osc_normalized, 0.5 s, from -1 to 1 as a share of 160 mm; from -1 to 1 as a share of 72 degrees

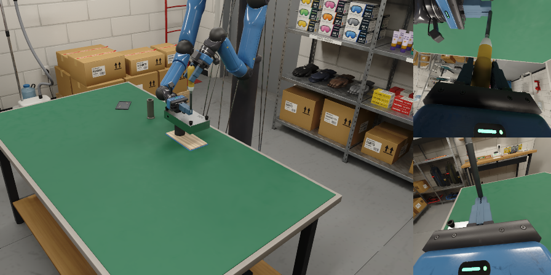R 511 225 209, 3 100 -8, 100 -3 0, 1. L 518 233 383, 60 -13 -79, 20 98 -1, 39. Base. Camera 1559 1483 965, -60 -64 -48, -75 67 3

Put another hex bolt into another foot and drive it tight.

[0.000, 0.000, 0.000, 0.000, 0.000, 0.000, 1.00, -0.004, 0.001, 0.032, 0.000, 0.000, 0.000, 1.00, 0.000, 0.000, 0.000]
